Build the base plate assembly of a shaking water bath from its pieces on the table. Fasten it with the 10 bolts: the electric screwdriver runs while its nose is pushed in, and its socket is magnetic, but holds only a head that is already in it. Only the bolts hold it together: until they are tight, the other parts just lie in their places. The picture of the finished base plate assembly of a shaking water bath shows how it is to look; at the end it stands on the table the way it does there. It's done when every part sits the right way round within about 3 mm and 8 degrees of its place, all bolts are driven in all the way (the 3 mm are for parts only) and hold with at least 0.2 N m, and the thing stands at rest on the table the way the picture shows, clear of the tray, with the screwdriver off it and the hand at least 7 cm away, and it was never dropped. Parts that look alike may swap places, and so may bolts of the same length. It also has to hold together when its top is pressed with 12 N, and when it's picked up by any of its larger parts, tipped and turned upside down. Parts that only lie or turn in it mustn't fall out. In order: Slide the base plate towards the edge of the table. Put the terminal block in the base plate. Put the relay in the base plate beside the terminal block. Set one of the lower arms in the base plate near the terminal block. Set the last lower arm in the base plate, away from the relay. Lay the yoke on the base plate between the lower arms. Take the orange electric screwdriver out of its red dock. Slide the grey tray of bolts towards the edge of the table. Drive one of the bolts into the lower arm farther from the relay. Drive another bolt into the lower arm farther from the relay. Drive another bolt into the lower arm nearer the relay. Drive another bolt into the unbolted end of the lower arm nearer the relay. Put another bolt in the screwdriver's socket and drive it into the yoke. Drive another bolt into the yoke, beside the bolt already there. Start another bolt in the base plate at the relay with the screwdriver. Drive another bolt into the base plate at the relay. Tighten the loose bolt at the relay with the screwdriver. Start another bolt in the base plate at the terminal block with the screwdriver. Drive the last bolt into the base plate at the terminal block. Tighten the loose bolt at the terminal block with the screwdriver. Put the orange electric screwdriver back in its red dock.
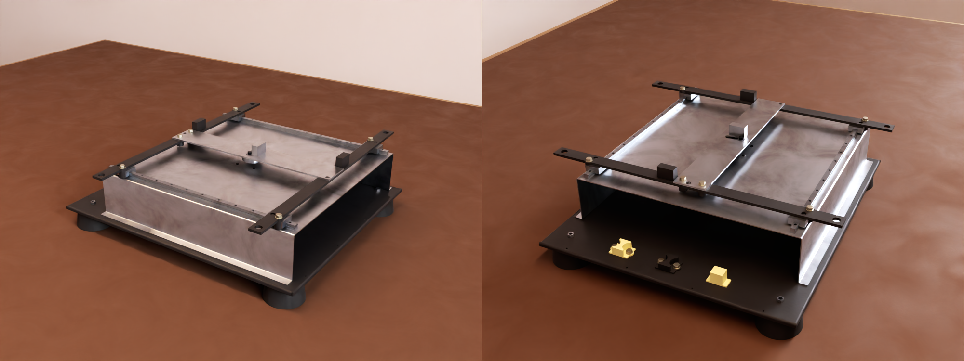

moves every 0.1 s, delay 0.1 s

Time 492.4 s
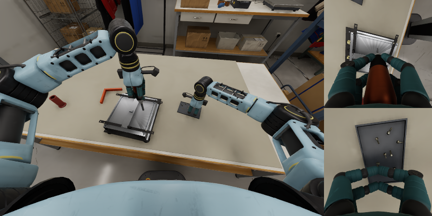C556 R551651343501600500546500589000t519495608i519505608m481505608r481495608e597580284 L475591325501600498499498400011t520514630i519487630m481496629r481506630e407554294 E500555

Li510526486m509532474r499469478
Li510526486m509531474r499469478
Li510526486m509531474r499469478
Li510526486m509531474r499469478
Li510526486m509531474r499469477
Li510526486m509531474r499469477
Li510526486m509531474r499469477
Li510526486m509531474r499469477
Li510526486m509531474r499469477
Li510526486m509531474r499469477
Li510526486m509531474r499469477
Li510526486m509531474r499469477
Li510526486m509531474r499469477
Li510526486m509531474r499469477
Li510526486m509531474r499469477
Li510526486m509531474
Rt500505496 Li510526486m509531474
Li510526486m509531474
Li510526486m509531474
Li510526486m509531474r499468476
Li510526486m509531474
Li510526486m509531474
Li510526486m509531474
Li510526486m509531474
Li510526487m509531475
Li510526487m509531475
Li510526487m509531475
Li510526486m509531475
R500498499 Li510526486m509531475
R500494498 Li510526486m509531475
R500489496500499500500 Li510526486m509531475
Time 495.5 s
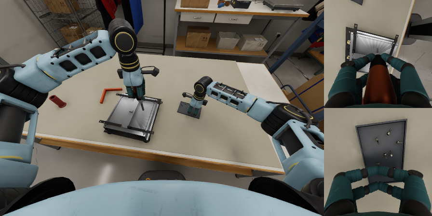C556 R551650343501600500546500589000t519495608i519505608m481505608r481495608e597580284 L475591325501600498499498400011t519514630i519487630m481496629r481506630e407554294 E500555

R499483490500495500500 Li510526486m509531475
R497481482500491500500 Li510526486m509531475r500468475
R494482471500484500500 Li510526486m509531475
R491486461500479501500 Li510526486m510531475
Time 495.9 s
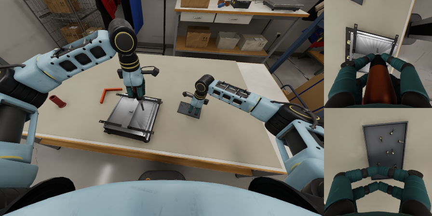C556 R551646340501600500542499591000t519495608i519505608m481505608r481495608e599578283 L475591325502600498499498400011t519514630i519487630m481496629r481506630e407554294 E500555

R489490453500475502500 Li510526486m510531475
R489492452500475503500 Li510526486m510531475
R489493459500479505500e516494486 Li510526486m510531475
R489495470499484508500 L501498499i510526486m510531475
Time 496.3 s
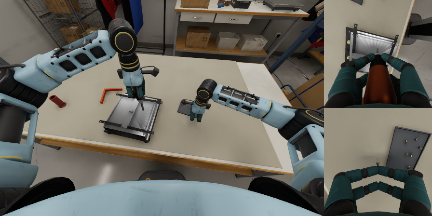C556 R547641325499600502513498599000t519495608i519505608m481505608r481495608e608576276 L475591325502600498499498400011t519514630i519487630m481496629r481506629e407554294 E500555

R490497481499490512500 L502499499500500499500i510526486m510531475
R490498489499495515500 L505500498500500498500i509526486m510531475
R491499494499498517500 L510501497500500496500i509526486m510531475
R491499497499499518500i500492493 L515501495500500494500i509526486m510531475
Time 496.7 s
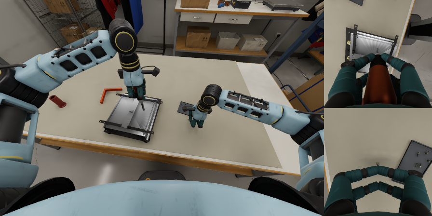C556 R543640318485599501501500600000t519495608i519504608m481505608r481495608e612575271 L477591325503600498499498400011t519514630i519487630m481496629r481506629e408555294 E500555

R491499499500500519500 L520501495500500491500i509526486m510531475
R491499499500500518500 L523501494500500490500i509526486m510531475
R491499499500500518500 L526502493500500489500i509526486m510531475
R491499499500500518500 L527503492500500488500i509526486m510531475r500467474
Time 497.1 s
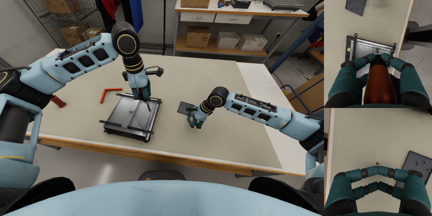C556 R539640318464593500501500600000t519495608i519504608m481505608r481495608e615576266 L484592323513599497499497400011t519514630i519487630m481496629r481506629e409557295 E500555

R491499500500501518500 L527502493501500488500i509526486m510531475
R490500499500501518500 L527502493501500488500i509526486m510531475
R490500499500500518500 L528502493500500488500i509526486m510531475
R491500499501500518500 L528503493500500488500i509526486m510531475
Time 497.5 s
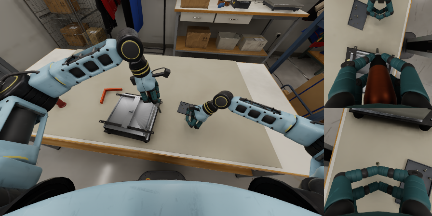C556 R536640318447585500501501600000t519495608i519504608m481505608r481495608e616577263 L493593321524597498498498400011t519514630i519487630m481496629r481506629e410560296 E500555

R491500499501500518500 L526502493500500489500i509526486m510531475
R490500498501500518500 L524503493500500489500i509526486m510531475
R490499498500500518500 L521505494500500491500i509526486m510531475
R490498498500500518500 L518508495500500493500i509526486m510531475
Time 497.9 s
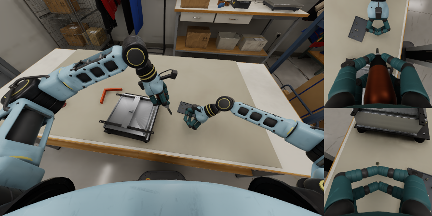C556 R532640318430572500501500600000t519495608i519504608m481505608r481495608e616579260 L502595319537593497498498400011t519514630i519487630m481496629r481506629e412563296 E500555

R491499498500501518500 L514509496500500495500i509526486m510531475e504505501
R491500499500501517500 L510510497i509526486m510531475
R491500499500500515500t500504497i500493495m500492494r500508494 L506510498i509526486m510531475
R491499500500500513500t500502499i500496497m500495497r500505497 L504510499i509526486m510531475
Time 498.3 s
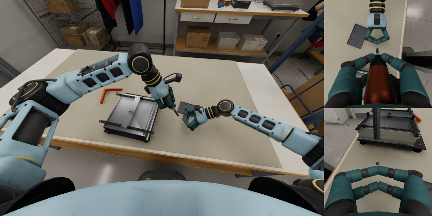C556 R529639318417555501501500600000t519496608i519504608m481505608r481495608e615583258 L508598318543590497498498400011t519514630i519487630m481496629r481506629e414566296 E500555

R492498499501500510500t500501500i500498499m500496498r500503498 L502507499i509526486m510531475
R494497499501500507500 L501503499i509526486m510531475
R496498498t500502499i500497498r500505497 L500501499i509526486m510531475
Ri500496497m500495496 Li509526486m510531475
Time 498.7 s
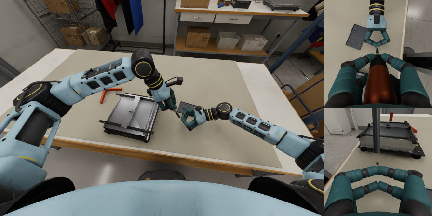C556 R526638318410544501501500600000t519495608i519505608m481506609r481494609e614587257 L510601318543590497498498400011t519514630i519487630m481496629r481506629e415567296 E500555

R498498499t500503498i500495497m500494496r500506496 L499499499i509526486m510531475r501467473
R499497499i500495496m500493495r500507495e500497503 Li509525486m510531475
Ri500494496 Li509525486m510531475
Rt500504497i500494495m500492494r500508494 Li509526486m510531475
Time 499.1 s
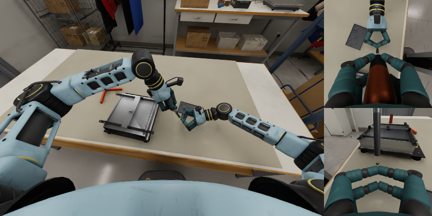C556 R525638318409542501501500600000t519496608i519504608m481506609r481494609e614587257 L510601318543590497498498400011t519514630i519487630m481496629r481506629e415567297 E500555

Ri500493495r500509494 Li509526486m510531475
Rt500503498i500495496m500493495r500507495 Li509525486m510531475
Rt500502499i500497498m500496497r500504497 Li509525486m510531476r501467473
Li509525486m510531476r501467473
Li509525486m510531476r501467473
Rm500495497 Li509525487m510531476r501467473
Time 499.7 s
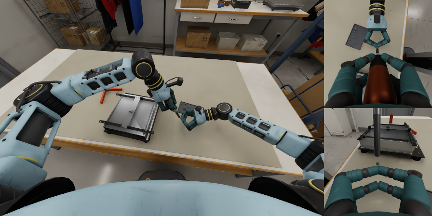C556 R525638318410543501501500600000t519496608i519504609m481506609r481494609e614587257 L510601318543590497498498400011t519514630i519487630m481496629r481506629e415567297 E500555

Rr500505497 Li509525487m510531476r501467473
Li509525487m510531476r501467473
Ri500496496m500494496 Li509526487m510531476r501467473
Rt500503498i500495496r500506496 Li509525487m510531476r501467473
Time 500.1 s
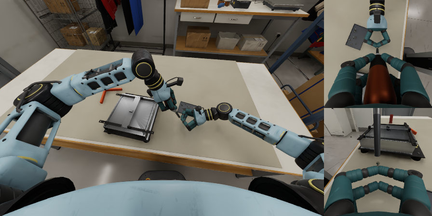C556 R525638318410543501501500600000t519496608i519505609m481506609r481494609e614587257 L510601318543590497498498400011t519514630i519487630m481496629r481506629e415567297 E500555

Rm500493495r500507495 Li509525487m510531476r501466473
Ri500494496 Li509526486m510531475r501466472
Rt500504497i500493495m500492494r500508494 Li509526486m510531476r501466472
Ri500493494 Li509526486m510531476r501466472
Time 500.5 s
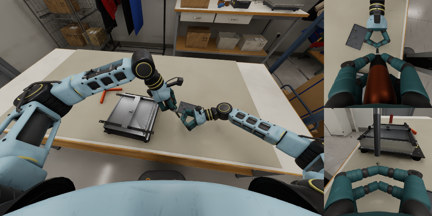C556 R525638318410543501501500600000t519496608i519504609m481506609r481495609e614587257 L510601318543590497498498400011t519514630i519487630m481496629r481505629e415567297 E500555

Ri500492493m500491493r500509493 Li509526486m510531476r501466472
Rt500505496m500490493 Li509525486m510531476r501466472
Ri500491493m500490492r500510492 Li509525486m510531476r501466472
Ri500491492 Li509526486m510531476r501466472
Rm500490492 Li509525486m510531476r501466472
Li509525486m510531476r501466472
Li509525486m510531476r501466472
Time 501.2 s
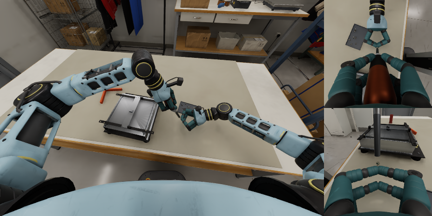C556 R525638318410543501501500600000t519496608i519504609m481505609r481495609e614587257 L510601318543590497498498400011t519514630i519487630m481496629r481505629e415567297 E500555

Li509525486m510531476r501466472
Li509525486m510531476r501466472
Li509525486m510531476r501466472
Li509525486m510530476r501466471
Li509525486m510530476r501466471
Li509525486m510530476r501466471
Li509525486m510531476r501466471
Li509525486m510531476r501466471
Li509525486m510531476r501466471
Li509525486m510531476r501466471
Li509525486m510531476r501466471
Li509525486m510531476r501466471
Li509525486m510531476r501466471
Li509525486m510531476r501466471
Li509525486m510531476r501466471
Li509525486m510531476r501466471
Li509525486m510531476r501466471
Li509525486m510531476r501466471
R499499499i500492493m500491493r500509493 Li509525486m510531476r501466471
R498498499499501500500i500492494m500491494 Li509525486m510531476r501466471
R497496498t500504497i500493494m500492494r500508494 Li509525486m510531476r501466471
R497495498 Li509525486m510531476r501466471
R497494498i500493495 Li509525486m510531476r501466471
R497495499m500493495r500507495 Li509525486m510531476r501466471
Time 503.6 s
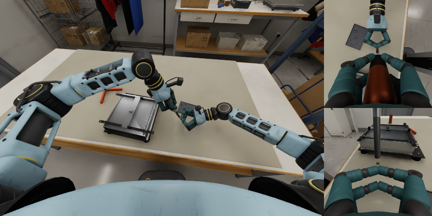C556 R525637318409543501502501600000t519496608i519504609m481505609r481495609e614587257 L510601318543590497498498400011t519514630i519487630m481496629r481505629e415567297 E500555

R497495499 Li509525486m510531476r501466471
R498496499t500503498i500494496 Li509525486m510531476r501466471
R498496499 Li509525486m510531476r501466471
R498497499 Li509525486m510531476r501466471
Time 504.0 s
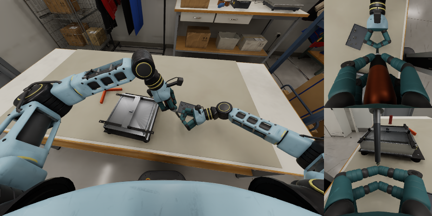C556 R524635318410543501502501600000t519496608i519504609m481506609r481495609e614586257 L510601318543590497498498400011t519514630i519487630m481496629r481505629e415567297 E500555

R498497499i500494495 Li509525486m510531476r501466471
R498497499 Li509525486m510531476r501466471
R499496499 Li509525486m510531476r501466471
Li509525486m510531476r501466471
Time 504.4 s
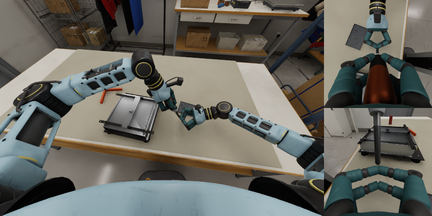C556 R524635318409543501501501600000t519496608i519505609m481506609r481495609e614586257 L510601318544590497498498400011t519514630i519487630m481496629r481505629e415567297 E500555

R499497499 Li509525486m510531476r501466471
Li509525486m510531476r501466471
R499498500 Li509525486m510531476r501466471
R498498499 Li509525486m510531476r501466471
Li509525486m510531476r501466471
R498498499 Li509525486m510531476r501466471
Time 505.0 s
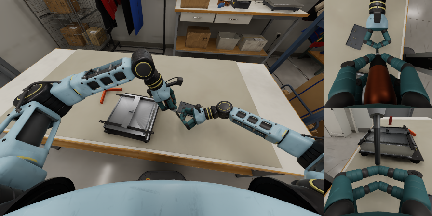C556 R524634318409542501502501600000t519496609i519505609m481506609r481495609e614586257 L510601318544590497498498400011t519514630i519487630m481496629r481505629e415567296 E500555

R499498500 Li509525486m510531476r501466471
R499498499 Li509525486m510531476r501466471
Li509525486m510531476r501466471
Li509525486m510531476r501466471
R498498499 Li509525486m510531476r501466471
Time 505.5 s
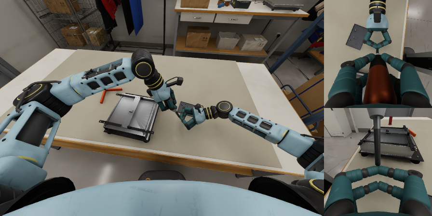C556 R523634318409542501502501600000t519495609i519505609m481506609r481495609e614586257 L510601318543590497498498400011t519514630i519487630m481496629r481505629e415567296 E500555

Li509525486m510531476r501466471
Li509525486m510531476r501466471
R498498499 Li509525486m510531476r501466471
Li509525486m510531476r501466471
Li509525486m510531476r501466471
Li509525486m510531476r501466471
Li509525486m510531476r501466471
Li509525486m510531476r501466471
Li509525486m510531476r501466471
Li509525486m510531476r501466471
Li509525486m510531476r501466471
Li509525486m510531476r501466471
Li509525486m510531476r501466471
R497498499 Li509525486m510531476r501466471
R496498499 Li509525486m510530476r501466471
R496497498 Li509525486m510530476r501466471
R496497498 Li509525486m510531476r501466471
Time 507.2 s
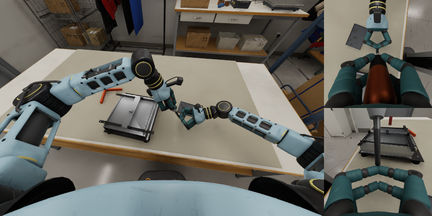C556 R523633318409542501502501600000t519495609i519505609m481506609r481495609e614586257 L510601318543590497498498400011t519514630i519487630m481496629r481505629e415567297 E500555

Li509525486m510531476r501466471
Li509525486m510531476r501466471
R499500499 Li509525486m510531476r501466471
R500501498 Li509525486m510531476r501466471
Li509525486m510531476r501466471
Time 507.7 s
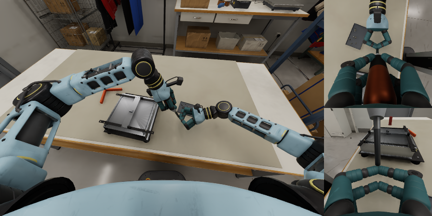C556 R523634318409542501502501600000t519495609i519505609m481506609r481495609e614586257 L510601318543590497498498400011t519514630i519487630m481496629r481505629e415567297 E500555

Li509525486m510531476r501466471
Li509525486m510531476r501466471
R498499499 Li509525486m510531476r501466471
Li509525486m510531476r501466471
Li509525486m510531476r501466471
Li509525486m510531476r501466471
Li509525486m510531476r501466471
Li509525486m510531476r501466471
Li509526486m510531476r501466471
Rt500505496i500492493m500491493r500509493 Li509526486m510530476r501466471
R498497499i500491493m500490493r500510493 Li509525486m510530476r501466471
R497496500 Li509525486m510531476r501466471
R496495500 Li509525486m510531476r501466471
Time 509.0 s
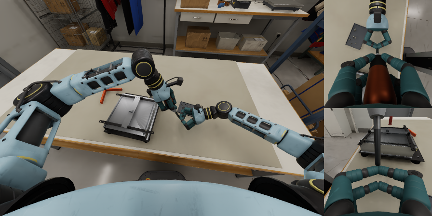C556 R523634318409542501502501600000t519495609i519505609m481505609r481495609e614586257 L510601318543590497498498400011t519514630i519487630m481496629r481505629e415567297 E500555

Rm500490492r500510492 Li509526486m510531476r501466471
Li509526486m510531476r501466471
Li509526486m510530476r501466471
R499500498 Li509526486m510530476r501466471
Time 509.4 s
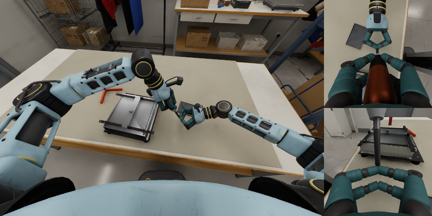C556 R522633318409542501502501600000t519495609i519505609m481505609r481495609e614586258 L510601318543590497498498400011t519514630i519487630m481496629r481505629e415567297 E500555

R500501498 Li509526486m510530476r501466471
Rt500506496 Li509526486m510531476r501466471
Li509526486m510531476r501466471
R499500499 Li509526486m510531476r501466471
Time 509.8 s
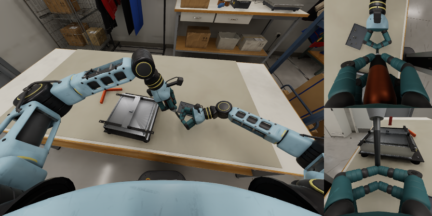C556 R523634318409542501502501600000t519495609i519504609m481505609r481495609e614586257 L510601318543590497498498400011t519514630i519487630m481496629r481505629e415567297 E500555

Li509526486m510531476r501466471
Li509526486m510531476r501466471
Li509526486m510531476r501466471
Li509526486m510531476r501466471
Li509526486m510531476r501466471
Li509526486m510531476r501466471
Li509526486m510531476r501466471
Rt500504497i500494496m500493495r500507495 Li509526486m510530476r501466471
R500499499t500501499i500499499m500498499r500502499 Li509526486m510530476r501466471
R501500499t500498500i500502500m500502500r500498500 Li509526486m510531476r501466471
Rt500496500i500504500m500504500r500496500 Li509526486m510531476r501466471
R501501499t500493500i500508500m500506499r500494499 Li509526486m510531476r501466471
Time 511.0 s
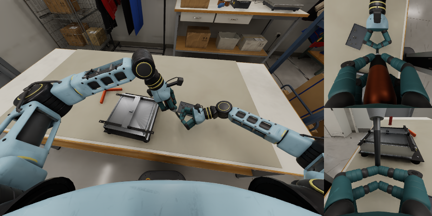C556 R523634318409542501502501600000t519495609i519505609m481506610r481494610e614586257 L510601318543590497498498400011t519514630i519487630m481496629r481505629e415567297 E500555

Rt500491500i500509500m500508499r500492499 Li509526486m510531476r501466471
R500501499 Li509526486m510530476r501466471
R501502499 Li509526486m510530476r501466471
R502504499m500501500 Li509526486m510531476r501466471
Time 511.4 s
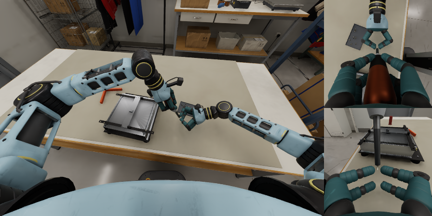C556 R523634318409542501502501600012t519485609i519514609m481514609r481486609e614586257 L510601318543590497498498400011t519514630i519487630m481496629r481505629e415567297 E500555

R504507499 Li509526486m510531476r501466471
R504509499 Li509526486m510530476r501466471
R504509498 Li509526486m510530476r501466471
R503507498 Li509526486m510530476r501466471
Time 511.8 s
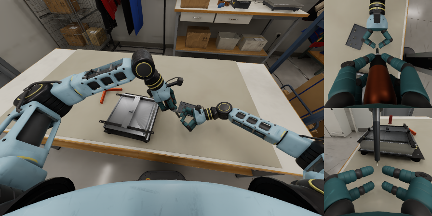C556 R525636318409542501502501600014t519485609i519515609m481515609r481485609e614587257 L510601318543590497498498400011t519514630i519487630m481496629r481505629e415567297 E500555

R502504499 Li509526486m510531476r501466471
Li509526486m510531476r501466471
Li509526486m510530476r501466471
Li509526486m510530476r501466471
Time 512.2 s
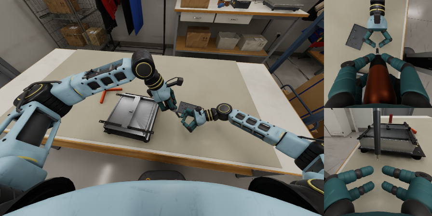C556 R526638318409542501501501600014t519485609i519515609m481515609r481485609e614588257 L510601318543590497498498400011t519514630i519487630m481495629r481505629e415567297 E500555

Li509526486m510530477r501466471
Li509526486m510530477r501466471
Li509526486m510530477r501466471
Li509526486m510530477r501466471
Li509526486m510530477r501466471
Li509526486m510530477r501466471
Li509526486m510530477r501466471
Li509526486m510530477r501466471
Li509526486m510530477r501466471
Li509526486m510530477r501466471
Li509526486m510530477r501466471
Li509526486m510530477r501466471
Li509526486m510530477r501466471
Li509526486m510530477r501466471
Li509526486m510530477r501466471
Li509526486m510530477r501466471
Li509526486m510530477r501466471
Li509526486m510530477r501466471
Li509526486m510530477r501466471
Li509526486m510530477r501466471
Li509526486m510530477r501466471
Li509526486m510530477r501466471
Li509526486m510530477r501466471
Li509526486m510530477r501466471
Li509526486m510530477r501466471
Li509526486m510530477r501466471
Li509526486m510530477r501466471
Li509526486m510530477r501466471
Li509526486m510530477r501466471
Rt500503500i500497500m500497500r500503500 Li509526486m510530477r501466471
R501499499500500498500t500502499i500497498m500497498r500503498 L498496499i509526486m510530477r501466471
R503498499500500495500t500505497i500492495m500491495r500509495 L496492500i510526486m510530477r501466471
R508497498501500488500t500508494i500487490m500487490r500513490 L493488504500500502500i510526486m510530477r501466471
R511496497501500482500t500508495i500487491m500487491r500513491 L490485510501500504500i510526486m510530477r501466471
